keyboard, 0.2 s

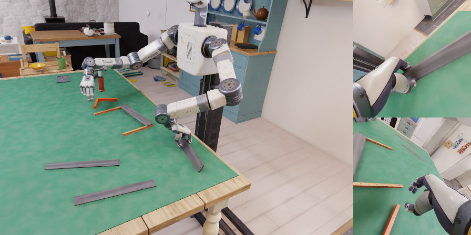R -482 652 1439, 7 99 -16, 12 -16 -98, 36, tips 15 21 124, 24 73 125, 7 72 126, -10 40 66, -21 39 60. L 75 719 1066, 3 100 1, -91 4 -41, 4, tips 16 -42 120, 23 -60 123, 6 -61 123, -9 -41 59, -21 -40 54. Base. Camera 733, 3 46 89, 100 -6 0

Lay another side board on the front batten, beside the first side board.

R> x1 L> a4 s2 x4 thumb 1 -5 -1 index 0 3 0 middle 0 2 0 ring 0 -1 -1
